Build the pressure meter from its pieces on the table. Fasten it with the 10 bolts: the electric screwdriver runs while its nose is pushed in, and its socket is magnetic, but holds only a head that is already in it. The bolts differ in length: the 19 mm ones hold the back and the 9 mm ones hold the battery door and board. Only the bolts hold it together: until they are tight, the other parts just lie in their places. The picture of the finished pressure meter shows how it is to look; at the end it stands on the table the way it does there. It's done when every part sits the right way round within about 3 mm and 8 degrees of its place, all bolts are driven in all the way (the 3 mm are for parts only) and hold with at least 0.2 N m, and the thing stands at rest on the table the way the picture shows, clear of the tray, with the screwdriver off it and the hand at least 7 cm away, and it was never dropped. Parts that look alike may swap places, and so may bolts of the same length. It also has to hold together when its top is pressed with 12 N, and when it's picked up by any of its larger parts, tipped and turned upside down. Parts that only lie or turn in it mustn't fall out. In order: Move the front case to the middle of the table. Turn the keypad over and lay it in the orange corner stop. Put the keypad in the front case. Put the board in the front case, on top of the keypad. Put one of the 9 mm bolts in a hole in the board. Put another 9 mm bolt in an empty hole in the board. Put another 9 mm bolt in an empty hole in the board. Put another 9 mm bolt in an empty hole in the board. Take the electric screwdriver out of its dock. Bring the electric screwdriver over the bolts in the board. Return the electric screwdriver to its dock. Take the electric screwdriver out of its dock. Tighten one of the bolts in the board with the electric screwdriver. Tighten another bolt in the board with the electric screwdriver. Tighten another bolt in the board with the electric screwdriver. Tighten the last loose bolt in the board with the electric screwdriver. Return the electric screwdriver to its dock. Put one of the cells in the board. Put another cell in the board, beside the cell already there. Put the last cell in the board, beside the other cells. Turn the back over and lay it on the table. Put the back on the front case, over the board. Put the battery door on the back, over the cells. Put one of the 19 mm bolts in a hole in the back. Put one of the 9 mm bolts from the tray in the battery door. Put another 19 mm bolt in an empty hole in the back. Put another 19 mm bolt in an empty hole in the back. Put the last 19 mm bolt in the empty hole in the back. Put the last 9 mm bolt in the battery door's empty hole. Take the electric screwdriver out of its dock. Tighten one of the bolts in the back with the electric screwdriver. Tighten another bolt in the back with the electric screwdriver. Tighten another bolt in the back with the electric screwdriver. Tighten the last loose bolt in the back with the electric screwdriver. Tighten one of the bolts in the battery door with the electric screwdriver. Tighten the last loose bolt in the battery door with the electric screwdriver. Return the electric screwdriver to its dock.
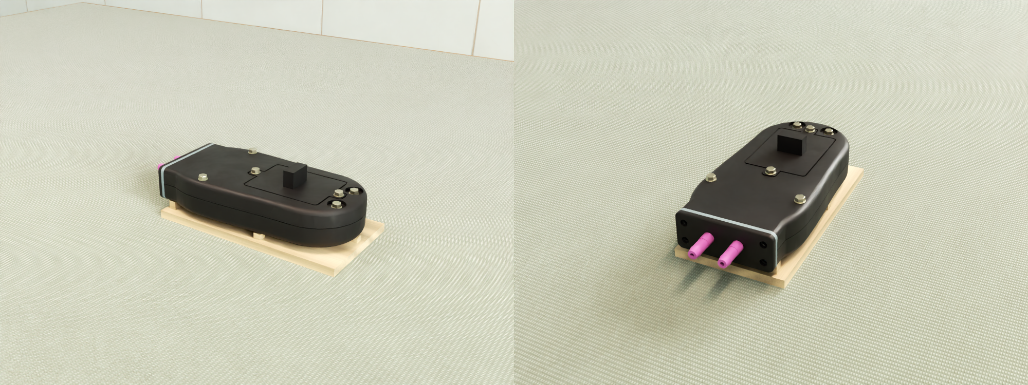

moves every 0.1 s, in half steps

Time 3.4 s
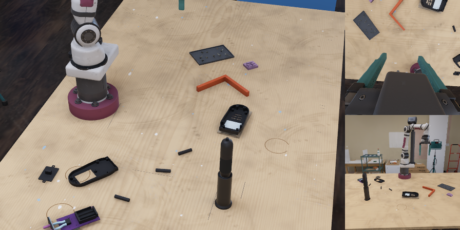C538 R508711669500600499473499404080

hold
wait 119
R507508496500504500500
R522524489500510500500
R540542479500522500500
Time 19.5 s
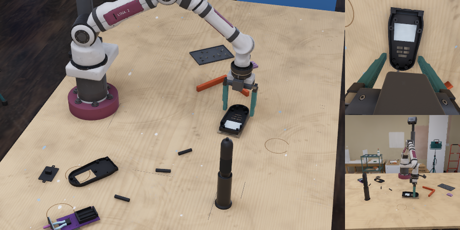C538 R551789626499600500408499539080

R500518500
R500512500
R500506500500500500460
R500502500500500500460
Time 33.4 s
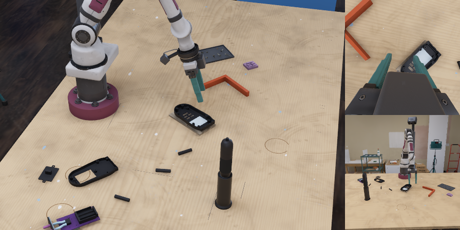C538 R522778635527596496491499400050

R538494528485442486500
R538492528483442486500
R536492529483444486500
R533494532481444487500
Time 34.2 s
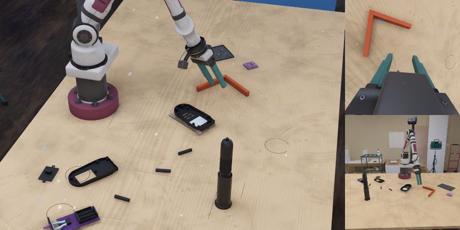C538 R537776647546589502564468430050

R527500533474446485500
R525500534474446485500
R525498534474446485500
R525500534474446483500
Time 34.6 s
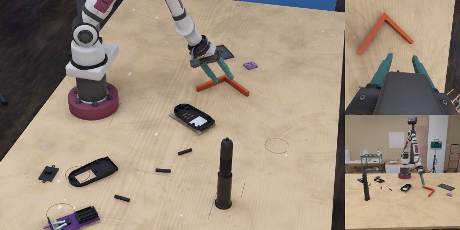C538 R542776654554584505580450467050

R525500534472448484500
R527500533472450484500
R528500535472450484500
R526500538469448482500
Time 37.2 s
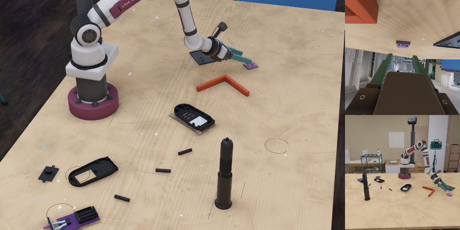C538 R565783702578550537457499590050

hold
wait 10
R503506501
R507520502
R509530503499498498500
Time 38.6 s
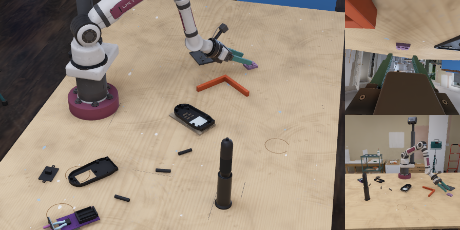C538 R566785702578550537457499590050

R509532503
R508526504
R507522502
R505516503
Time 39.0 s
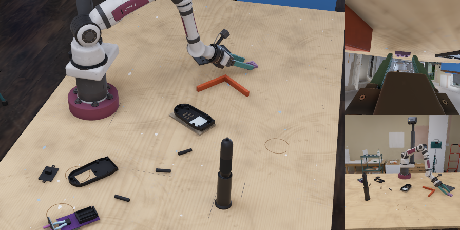C538 R568791703578549538456500590050

R503510501
R500504500500500500460
R500500500500500500460
R500500500500500500460
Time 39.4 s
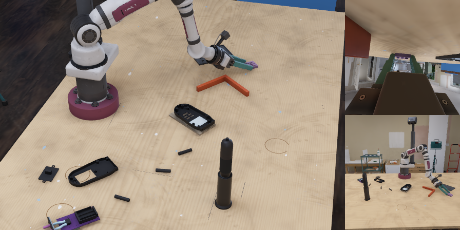C538 R568792703578549538456500590038

R500500500500500500490
R500500500500500500490
R500500500500500500490
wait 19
R499488498504504501507
R499470498513512502500
R498458492523522507500
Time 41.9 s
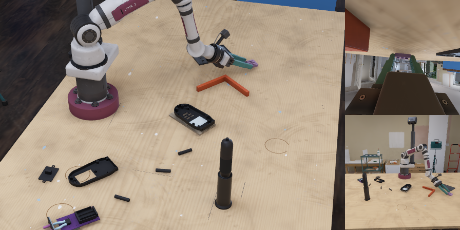C538 R568789703579548537460496591037

R493460483533532513500
R487470479538538515500
R484478476541540517500
R484482476540542515500
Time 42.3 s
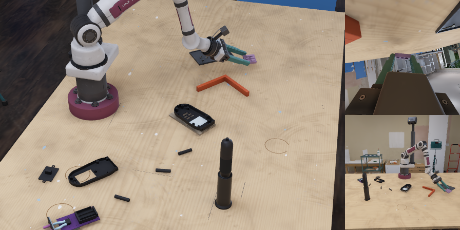C538 R565782699583548529485468594038

R484484476542542514500
R484488476541542512500
R486490475541542512500
R484492476541542510500
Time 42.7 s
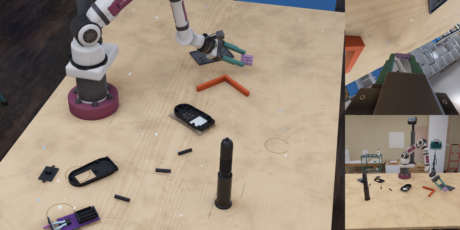C538 R562779693585549519517441579038

R484490476542542508500
R484492476542542506500
R484494476542542506500
R485494478541542504500
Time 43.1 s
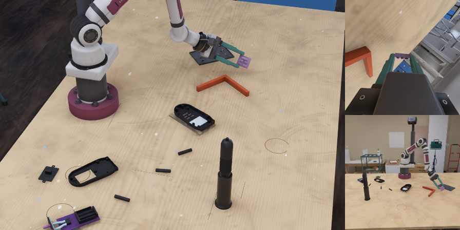C538 R559777688587549508540422549038

R484494476543542503500
R483494474542542502500
R484494476542542500500
R484496476542542500500
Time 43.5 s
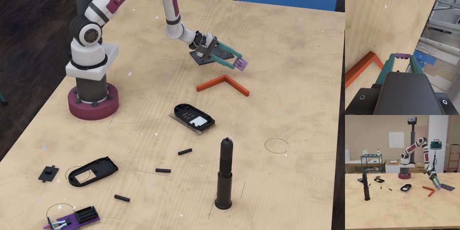C538 R555776683587550497550414509038

R483498474541544498500
R484498476541544496500
R485498478541544496500
R484500476540542494500
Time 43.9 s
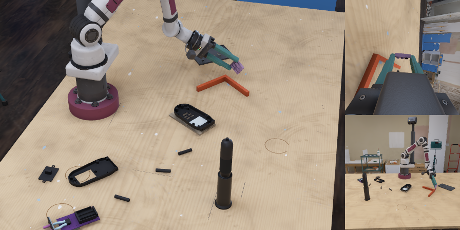C538 R551776678585551485544416467038

R484502476539542492500
R482504476539544492500
R482504476539544490500
R484504476538544488500
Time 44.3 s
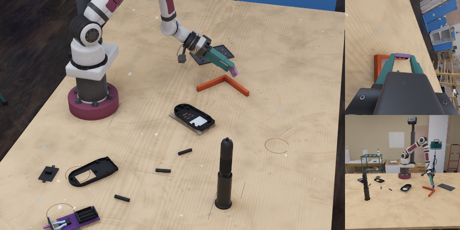C538 R548776673582551473523429433038

R484504476538544488500
R484504476538546486500
R482506474537546484500
R481508472535544483500
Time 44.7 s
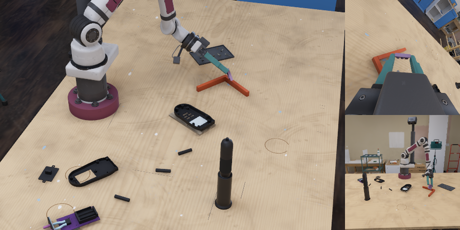C538 R544777667576552462491450414038

R481510472535544483500
R481510472535546483500
R478514471532548482500
R476518470530548480500
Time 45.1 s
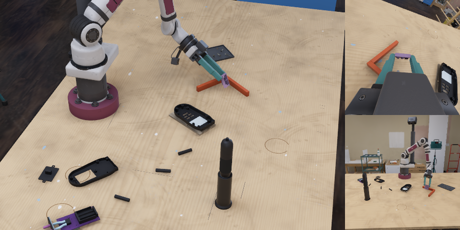C538 R540780662569553451457476413038

R475522466529548478500
R478526471524542482500
R486530483517530486500
R492530494510518493500
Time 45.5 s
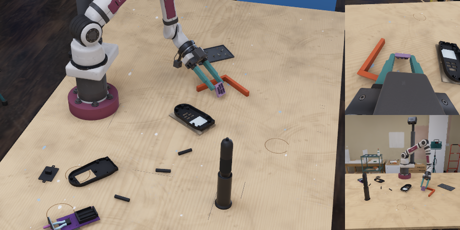C538 R536785656560554441431497428038

R492524502
R490518509
R488520510
R492522507
